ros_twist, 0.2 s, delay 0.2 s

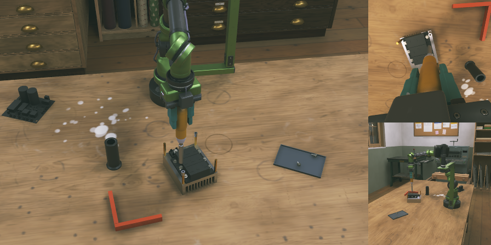R 443 -23 254, -1 1 -100, 26 -97 -1, 35. Camera 1372 -139 1070, -74 10 -66, 13 99 0

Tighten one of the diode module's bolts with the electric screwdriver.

twist: {linear: {x: -0.023, y: -0.008, z: -0.026}, angular: {x: 0.00, y: 0.00, z: 0.00}}
gripper: {position: 0.000}
